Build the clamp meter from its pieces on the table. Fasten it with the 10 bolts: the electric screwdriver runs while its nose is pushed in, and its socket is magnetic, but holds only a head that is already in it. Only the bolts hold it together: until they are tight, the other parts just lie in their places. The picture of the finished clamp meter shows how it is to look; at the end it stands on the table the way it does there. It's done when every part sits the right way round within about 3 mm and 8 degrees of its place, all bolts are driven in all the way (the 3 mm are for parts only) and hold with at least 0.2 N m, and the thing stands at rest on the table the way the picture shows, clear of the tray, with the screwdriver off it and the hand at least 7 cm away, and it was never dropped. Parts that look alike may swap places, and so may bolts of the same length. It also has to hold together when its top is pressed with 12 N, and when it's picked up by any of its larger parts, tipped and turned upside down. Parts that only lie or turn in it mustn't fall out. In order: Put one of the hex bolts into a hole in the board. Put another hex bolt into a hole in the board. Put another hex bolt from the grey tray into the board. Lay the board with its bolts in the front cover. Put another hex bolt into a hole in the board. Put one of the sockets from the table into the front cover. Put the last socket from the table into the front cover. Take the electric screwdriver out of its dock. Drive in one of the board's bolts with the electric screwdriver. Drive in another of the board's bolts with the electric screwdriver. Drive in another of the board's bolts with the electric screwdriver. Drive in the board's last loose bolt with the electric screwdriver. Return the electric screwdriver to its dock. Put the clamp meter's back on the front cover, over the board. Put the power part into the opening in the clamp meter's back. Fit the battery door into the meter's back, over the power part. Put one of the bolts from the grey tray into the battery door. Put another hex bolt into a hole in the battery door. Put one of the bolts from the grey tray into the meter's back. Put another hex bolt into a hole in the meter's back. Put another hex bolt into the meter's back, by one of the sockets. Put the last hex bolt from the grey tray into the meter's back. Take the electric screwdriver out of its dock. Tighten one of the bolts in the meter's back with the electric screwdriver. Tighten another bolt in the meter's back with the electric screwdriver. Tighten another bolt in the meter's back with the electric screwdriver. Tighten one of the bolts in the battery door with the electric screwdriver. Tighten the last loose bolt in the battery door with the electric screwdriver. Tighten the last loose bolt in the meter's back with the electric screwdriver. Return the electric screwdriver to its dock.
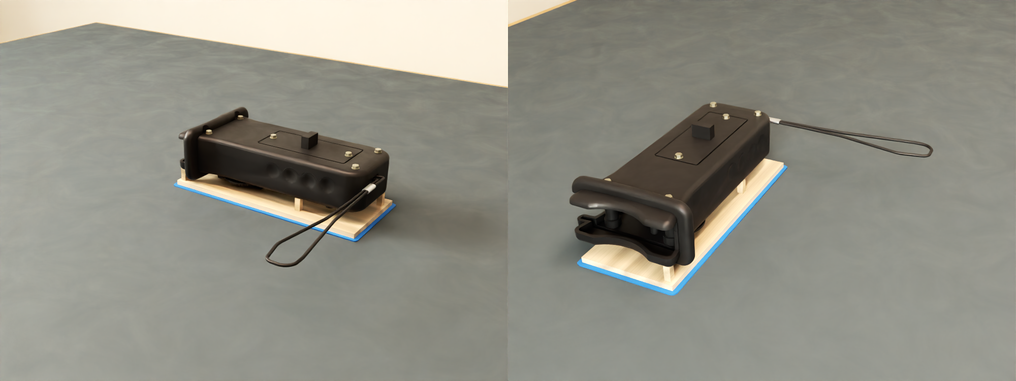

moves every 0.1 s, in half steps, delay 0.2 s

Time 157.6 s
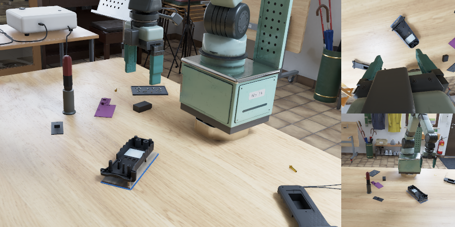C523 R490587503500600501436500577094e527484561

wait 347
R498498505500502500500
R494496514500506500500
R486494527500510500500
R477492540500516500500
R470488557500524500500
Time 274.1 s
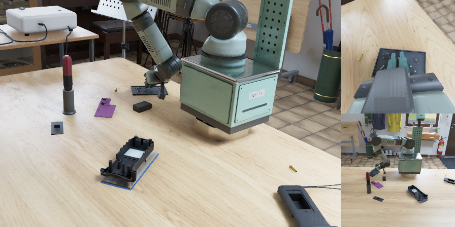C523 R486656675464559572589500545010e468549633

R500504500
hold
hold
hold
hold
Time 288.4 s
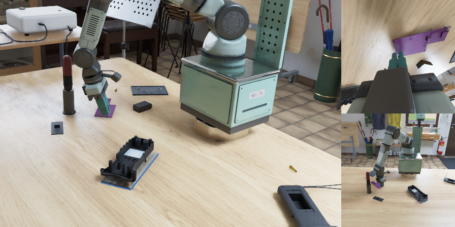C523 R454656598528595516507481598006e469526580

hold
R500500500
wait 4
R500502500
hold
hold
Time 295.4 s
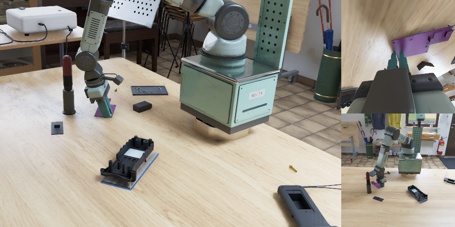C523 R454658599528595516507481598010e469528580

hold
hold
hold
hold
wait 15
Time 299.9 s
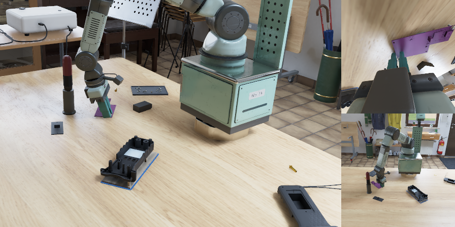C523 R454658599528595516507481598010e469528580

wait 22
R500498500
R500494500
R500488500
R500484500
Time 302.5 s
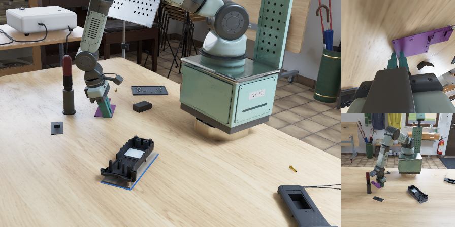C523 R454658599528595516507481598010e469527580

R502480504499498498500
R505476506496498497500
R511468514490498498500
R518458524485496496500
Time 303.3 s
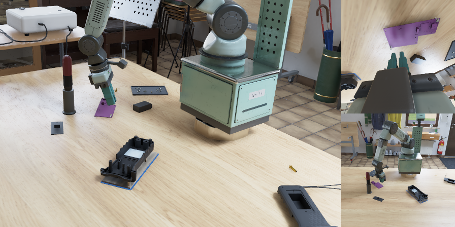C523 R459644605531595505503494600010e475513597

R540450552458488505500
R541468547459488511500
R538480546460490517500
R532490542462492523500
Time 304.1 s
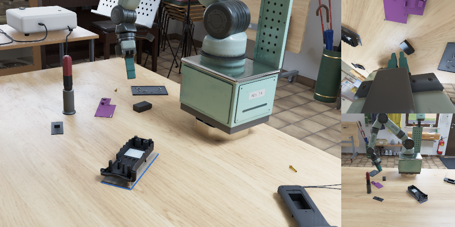C523 R474630626511588454479548585010e503506646

R510498548483500544500
R508500554489500545500
R507508556495502549500
R507520561500504551500
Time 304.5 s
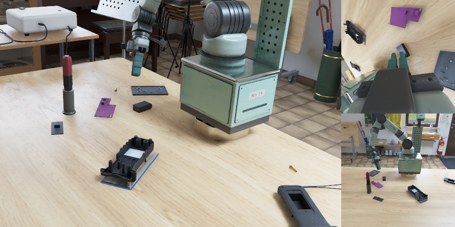C523 R476630634488582444464549579010e523511665

R510532566506506550500
R511542573510508548500
R516552574515508549500
R517556567518508542500
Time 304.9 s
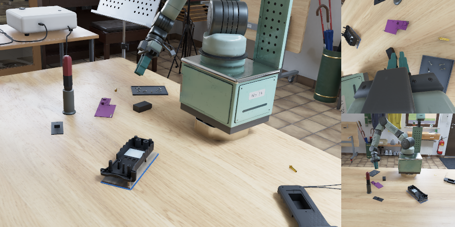C523 R478635648457572446451532581010e551528679

R515558559517508534500
R513556549515506526500
R511550537511504519500
R506538522508502512500
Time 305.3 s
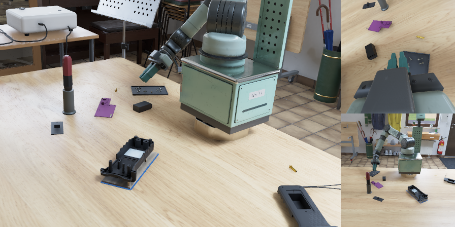C523 R482649663433561458450505586010e573551684

R500524509504502505500
R499514503
hold
hold
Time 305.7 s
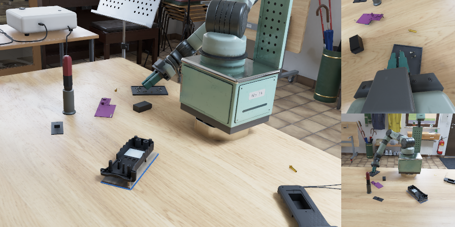C523 R482654666430559461451499587010e578559683

hold
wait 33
R499502498
R499508498
R499514498
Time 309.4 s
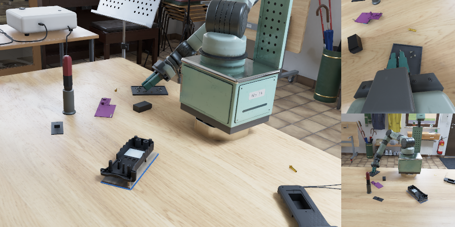C523 R482655666430559461451499587010e577559684

R500512500
hold
R500500500
hold
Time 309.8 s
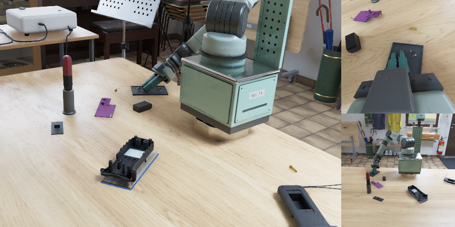C523 R482657666430559461451499587010e577561684

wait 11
R500500500500500500490
hold
hold
hold
hold
hold
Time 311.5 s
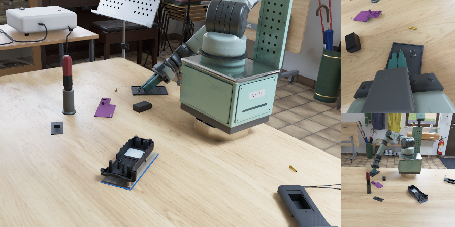C523 R482657666430559461451499587006e577561684

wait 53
R500498500
R500494500
R500490500
R501486497
R499480494499500498500
R497474490497496495500
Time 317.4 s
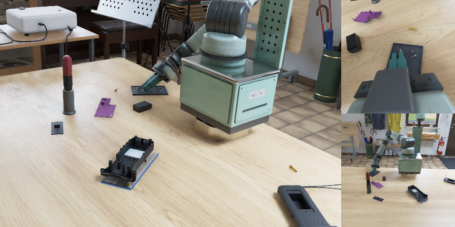C523 R482655665430559461451499587006e577560683

R496466478496492491500
R492460461497488488500
R489454445496482482500
R488448433497476475500
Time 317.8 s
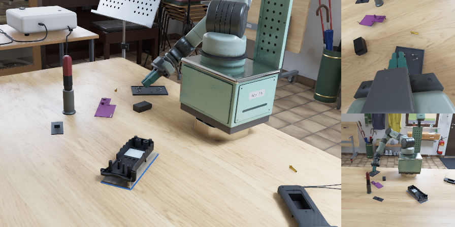C523 R482649662434562457448504585006e572549684

R493444426499470470500
R497442419500466464500
R506448420503464461500
R512460423509462460500
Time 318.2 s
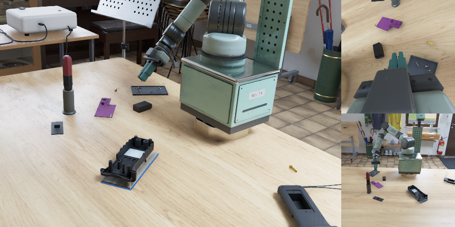C523 R479637647457572446435516574006e547525678

R513474434518460460500
R509484440527458458500
R500496453535458461500
R490502461542454467500
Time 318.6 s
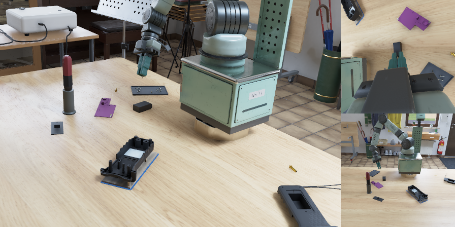C523 R481630631496585447423532556006e519507659

R476506469546456476500
R461506474549458483500
R444508472551460491500
R430514465549462501500
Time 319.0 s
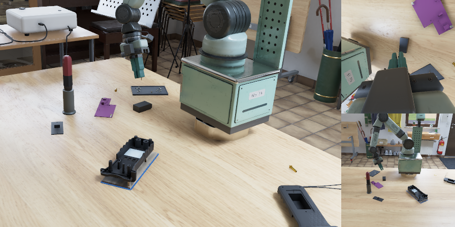C523 R478630623529594479416535541006e494502631

R424522457544464508500
R426528452539468512500
R427540444533472517500
R431550440527476520500
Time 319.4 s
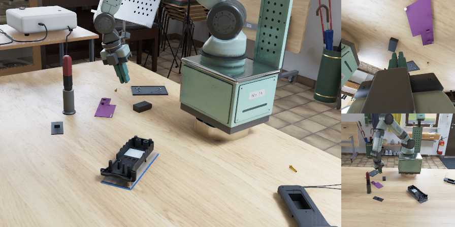C523 R463633615528594520406522526006e481506601

R436558440523478520500
R445560446519480520500
R459558453512484516500
R472552460509488514500
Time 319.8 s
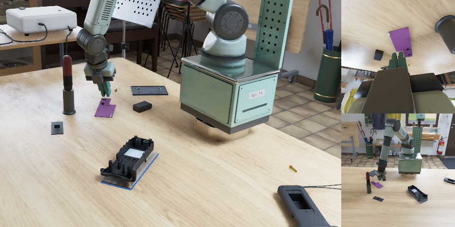C523 R448645602508590544401503511006e475518576

R481540474504494509500
R490532483503496505500
R495522494
R499514498
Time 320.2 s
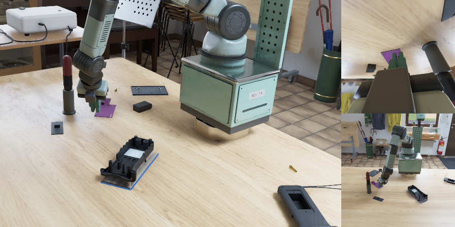C523 R443653596499588548400496505006e474527564

hold
hold
R501500502
hold
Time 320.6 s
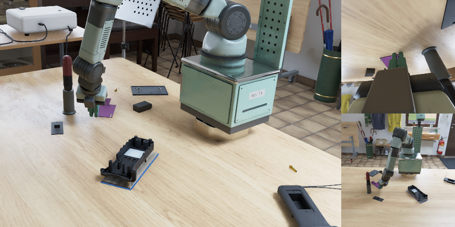C523 R443656595498588548400496505006e473528563

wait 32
R502504504
R502510508
R502508508
hold
hold
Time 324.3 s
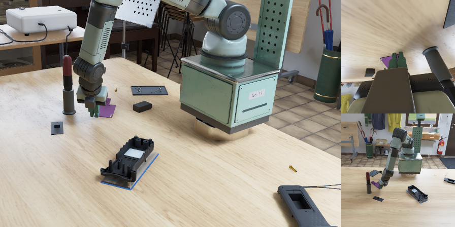C523 R443657596499588548400496505006e473530563

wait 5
R500502500
hold
R501500502
R500500500
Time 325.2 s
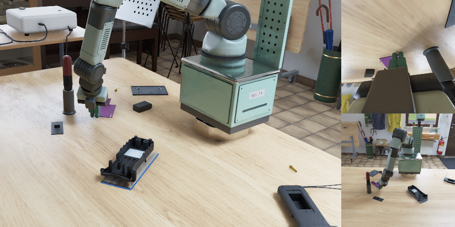C523 R443658597498588548400496505006e473530563

hold
hold
R500502500
hold
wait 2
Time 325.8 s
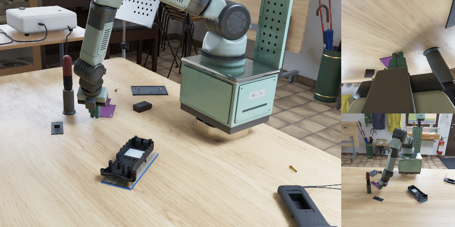C523 R443658597498588548400496505006e472530563

R500502500
hold
hold
hold
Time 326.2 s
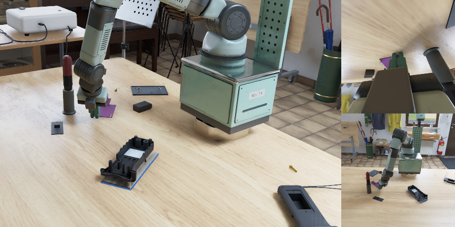C523 R443658597498588548400496505006e472530563

hold
R500502500
hold
hold
hold
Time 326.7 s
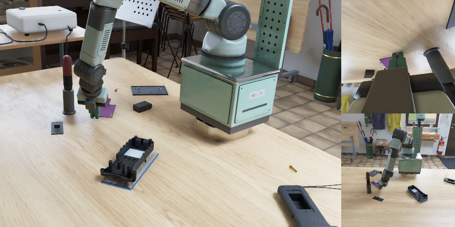C523 R443658597498588548400496505006e472530563

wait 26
R500500500500500500514
R500500500500500500504
hold
hold
hold
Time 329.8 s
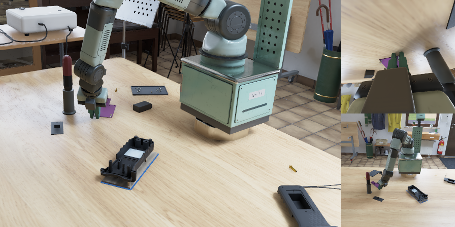C523 R443658597498588548400496505010e472530563

hold
hold
hold
hold
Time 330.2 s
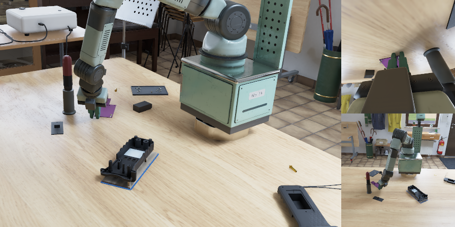C523 R443658597498588548400496505010e472530563

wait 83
R500498500
R501496502
R501490502
R501486502
R502482499
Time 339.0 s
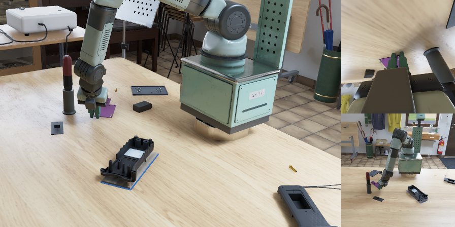C523 R443657597498588548400496505010e473529564

R502476499500502500500
R501464502498508501500
R500448504496512502505
R499432507494516501500
